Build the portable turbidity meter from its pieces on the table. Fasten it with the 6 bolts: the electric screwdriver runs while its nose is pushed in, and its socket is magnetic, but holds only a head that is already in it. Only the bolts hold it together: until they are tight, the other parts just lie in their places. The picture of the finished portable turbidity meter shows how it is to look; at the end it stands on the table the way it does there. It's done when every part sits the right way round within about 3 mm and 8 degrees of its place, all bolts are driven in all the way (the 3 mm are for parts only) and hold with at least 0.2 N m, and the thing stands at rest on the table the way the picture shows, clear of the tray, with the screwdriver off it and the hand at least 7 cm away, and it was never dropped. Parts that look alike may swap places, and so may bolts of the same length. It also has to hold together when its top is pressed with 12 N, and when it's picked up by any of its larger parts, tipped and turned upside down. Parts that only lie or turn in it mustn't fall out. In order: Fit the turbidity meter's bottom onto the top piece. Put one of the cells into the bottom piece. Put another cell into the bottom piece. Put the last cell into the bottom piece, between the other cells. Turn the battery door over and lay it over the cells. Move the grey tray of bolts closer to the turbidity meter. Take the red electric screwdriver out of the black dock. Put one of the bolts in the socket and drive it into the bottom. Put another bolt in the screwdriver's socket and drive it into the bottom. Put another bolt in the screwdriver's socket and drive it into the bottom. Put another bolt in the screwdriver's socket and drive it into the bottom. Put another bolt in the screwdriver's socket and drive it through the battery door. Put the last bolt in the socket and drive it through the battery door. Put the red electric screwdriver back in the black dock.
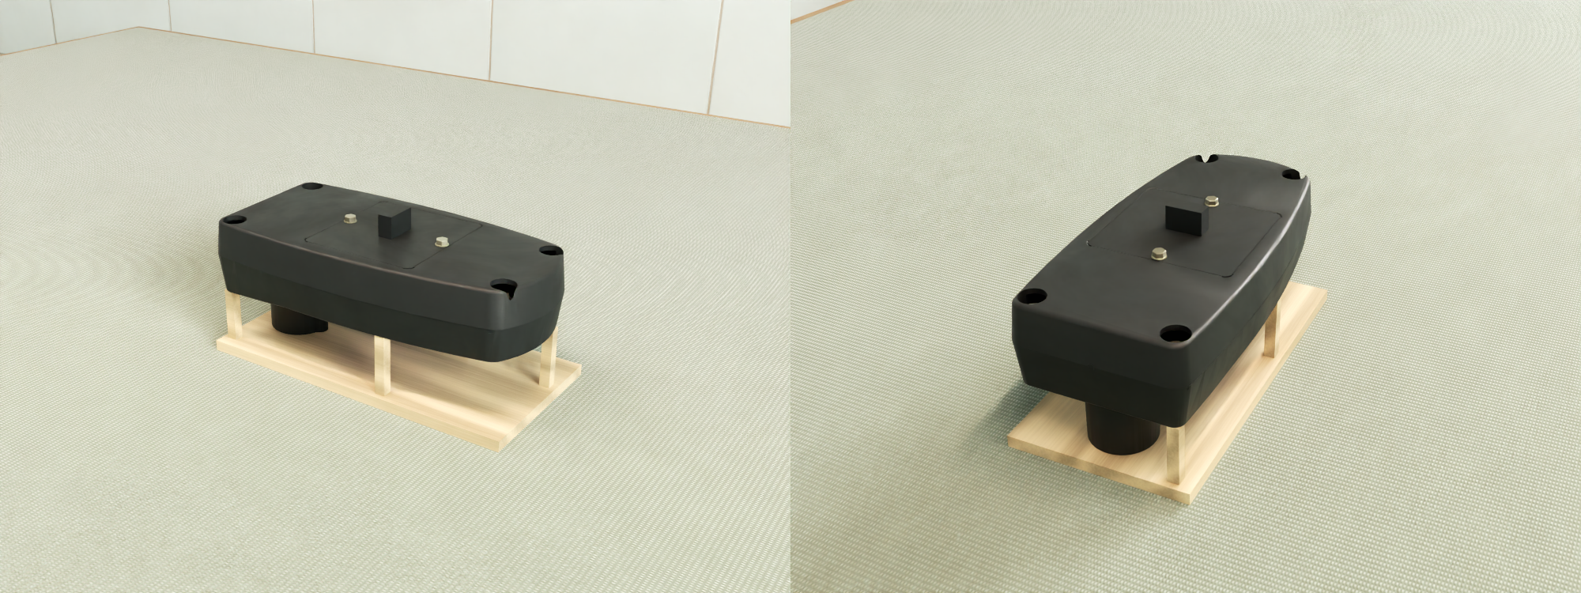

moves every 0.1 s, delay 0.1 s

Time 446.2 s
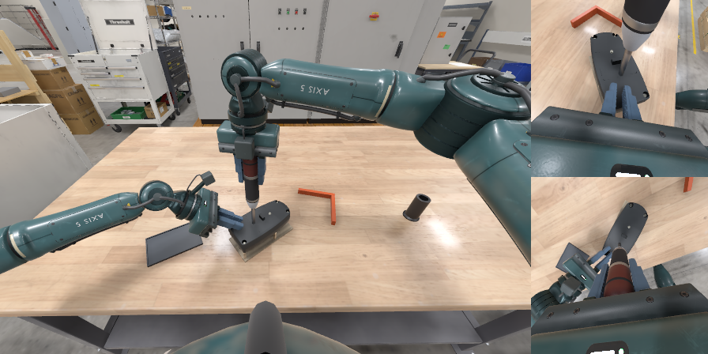C539 R488572334499600503598501482034e561523310 L481605335579560513518499402012e382567280 E500539

L500508499
hold
hold
L499507499
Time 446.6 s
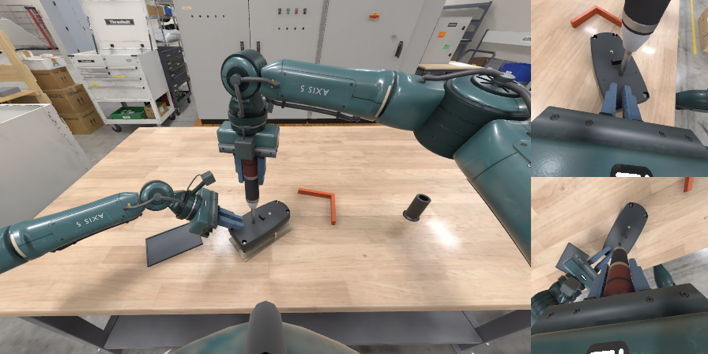C539 R488572334499600503598501482034e561523310 L481605335579560514518499402012e382567280 E500539

R501507501
L499508499
hold
R500506500
